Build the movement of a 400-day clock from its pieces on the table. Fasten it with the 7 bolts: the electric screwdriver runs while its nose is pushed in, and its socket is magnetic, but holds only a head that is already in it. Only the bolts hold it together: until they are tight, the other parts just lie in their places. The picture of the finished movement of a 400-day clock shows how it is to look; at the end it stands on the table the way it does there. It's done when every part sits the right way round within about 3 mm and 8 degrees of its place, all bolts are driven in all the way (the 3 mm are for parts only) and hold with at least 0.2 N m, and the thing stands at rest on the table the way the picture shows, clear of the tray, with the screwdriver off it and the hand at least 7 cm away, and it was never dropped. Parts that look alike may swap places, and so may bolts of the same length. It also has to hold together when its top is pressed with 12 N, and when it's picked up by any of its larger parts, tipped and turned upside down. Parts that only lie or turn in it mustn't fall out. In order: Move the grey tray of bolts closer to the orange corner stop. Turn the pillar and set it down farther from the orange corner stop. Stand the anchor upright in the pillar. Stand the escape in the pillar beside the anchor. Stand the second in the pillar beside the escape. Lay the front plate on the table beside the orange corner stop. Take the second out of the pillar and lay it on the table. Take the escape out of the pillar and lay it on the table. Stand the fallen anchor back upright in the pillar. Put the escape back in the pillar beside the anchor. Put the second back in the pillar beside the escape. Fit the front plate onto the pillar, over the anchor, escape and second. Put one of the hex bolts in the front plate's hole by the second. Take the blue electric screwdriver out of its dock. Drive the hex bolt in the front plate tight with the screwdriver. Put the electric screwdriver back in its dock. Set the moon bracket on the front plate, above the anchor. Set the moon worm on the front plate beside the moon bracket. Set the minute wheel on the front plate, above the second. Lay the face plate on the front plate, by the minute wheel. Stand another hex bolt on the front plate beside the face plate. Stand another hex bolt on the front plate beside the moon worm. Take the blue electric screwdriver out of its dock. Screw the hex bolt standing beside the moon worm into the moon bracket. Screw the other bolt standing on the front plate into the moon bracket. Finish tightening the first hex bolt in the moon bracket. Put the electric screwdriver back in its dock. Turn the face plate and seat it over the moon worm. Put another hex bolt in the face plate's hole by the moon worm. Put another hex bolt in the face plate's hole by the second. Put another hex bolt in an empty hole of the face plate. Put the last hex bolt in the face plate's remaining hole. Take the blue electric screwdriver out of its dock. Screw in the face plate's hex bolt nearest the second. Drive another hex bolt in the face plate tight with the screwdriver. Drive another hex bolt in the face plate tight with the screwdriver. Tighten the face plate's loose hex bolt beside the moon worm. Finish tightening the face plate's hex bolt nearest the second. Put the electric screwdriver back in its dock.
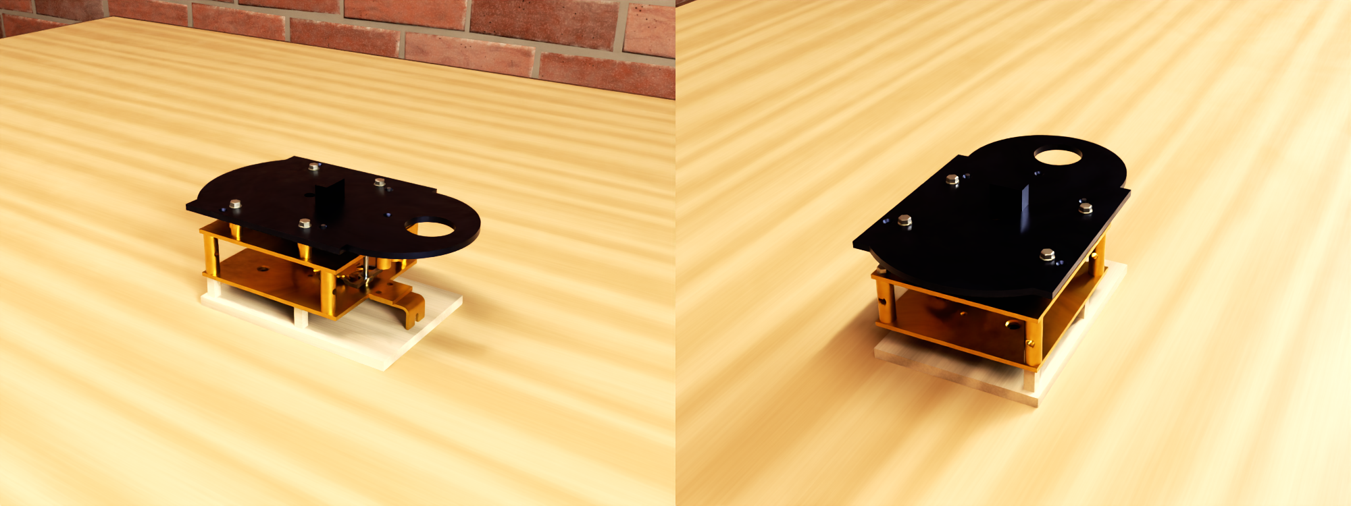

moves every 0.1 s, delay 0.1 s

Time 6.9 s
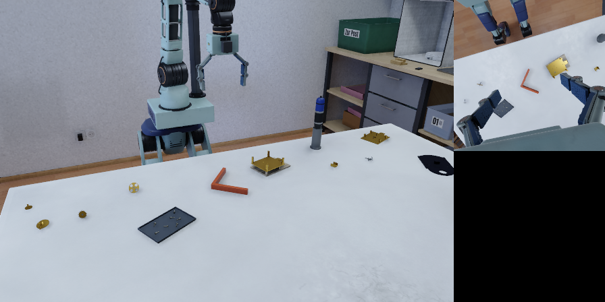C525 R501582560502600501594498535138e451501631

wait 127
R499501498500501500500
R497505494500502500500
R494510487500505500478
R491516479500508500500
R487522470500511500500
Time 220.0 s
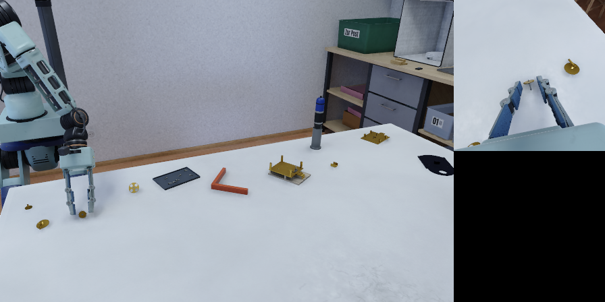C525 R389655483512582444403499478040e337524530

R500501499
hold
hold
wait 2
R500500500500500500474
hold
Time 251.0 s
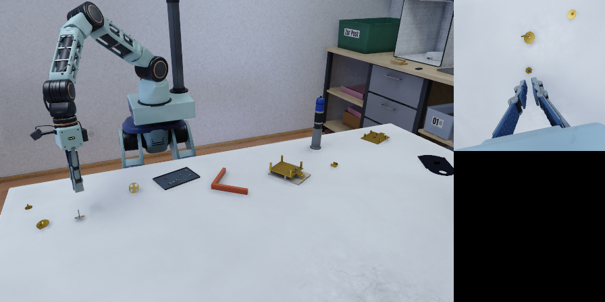C525 R388637486505598482449518584015e383526575

R497519500492514493500
R500519498495508496500
R501517497498504498500
R502512497
R500506498
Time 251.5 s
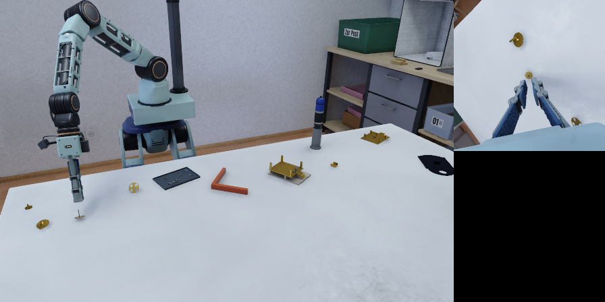C525 R387646487509594467474534590015e380527577

hold
R500501500
hold
R500500500
hold
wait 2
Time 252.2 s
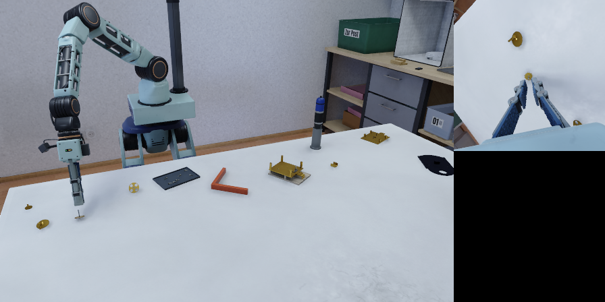C525 R387648486510594467474534590015e380528576

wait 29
R500501500500499500500
R500503499500497500500
R500506498499494500500
R500509496499491500500
R501511496500491499500
R501511496500493499500
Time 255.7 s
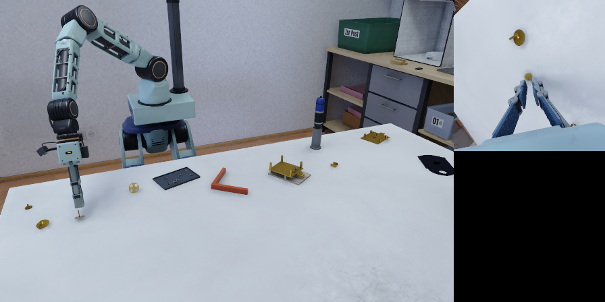C525 R387651485512594468466535588015e376531576

R500509497
R501506498
R501503499
hold
R501500500500499500500
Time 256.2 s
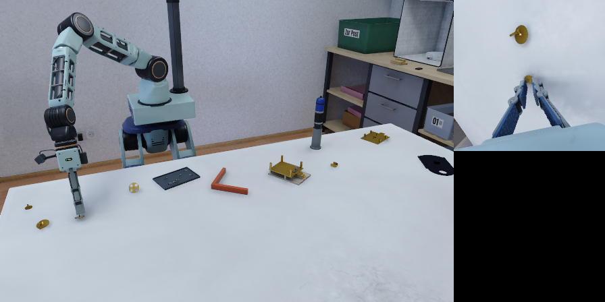C525 R388655483515594468461535585015e374536574

hold
hold
R500500500500500500485
hold
hold
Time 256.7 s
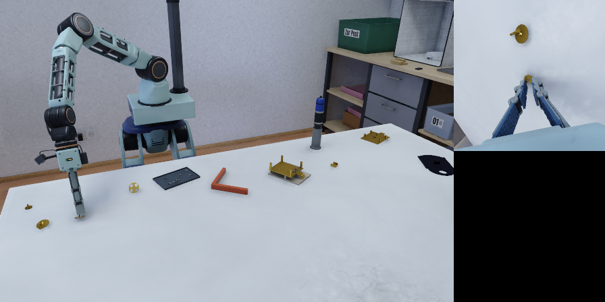C525 R388655483515594469460535585009e373536574

hold
hold
hold
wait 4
R500497500
R500494500
